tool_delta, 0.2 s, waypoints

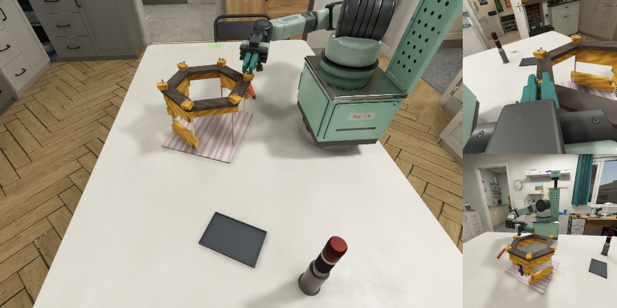R 51 362 740, -27 15 -95, -96 -1 27, 10. Camera 584, -1 72 70, 100 1 0

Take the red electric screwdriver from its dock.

R505500494500500500500
